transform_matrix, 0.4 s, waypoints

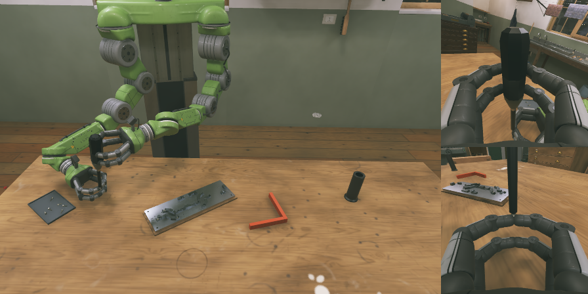R 504 -298 55, 69 68 -26, 70 -71 0, 0, tips 19 -6 130, 18 6 131, -18 5 130, -18 -5 130. L 533 -266 236, 49 -87 -5, -84 -48 25, 27, tips 18 21 146, 18 -22 146, -18 -22 146, -18 21 146. Base. Camera 1292 -64 717, -81 20 -55, 23 97 1
right matrix: 0.183 0.705 0.686 0.504 0.185 -0.710 0.680 -0.298 0.966 0.003 -0.260 0.055; gripper: 0.000; thumb: 0.019 -0.006 0.130; index: 0.018 0.006 0.131; middle: -0.018 0.005 0.130; ring: -0.018 -0.005 0.130
left matrix: 0.242 -0.840 0.485 0.533 0.075 -0.482 -0.873 -0.266 0.967 0.248 -0.053 0.236; gripper: 0.027; thumb: 0.018 0.021 0.146; index: 0.018 -0.022 0.146; middle: -0.018 -0.022 0.146; ring: -0.018 0.021 0.146
base: 0.000 0.000 0.000

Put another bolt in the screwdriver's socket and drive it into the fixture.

right matrix: 0.181 0.705 0.686 0.506 0.185 -0.709 0.680 -0.297 0.966 0.004 -0.259 0.063; thumb: 0.019 0.006 0.121; index: 0.019 -0.014 0.116; middle: -0.018 -0.013 0.117; ring: -0.018 0.013 0.116
left matrix: 0.243 -0.840 0.485 0.533 0.075 -0.482 -0.873 -0.266 0.967 0.248 -0.054 0.236; gripper: 0.012; thumb: 0.019 -0.009 0.131; index: 0.018 0.022 0.120; middle: -0.018 0.021 0.121; ring: -0.018 -0.021 0.121
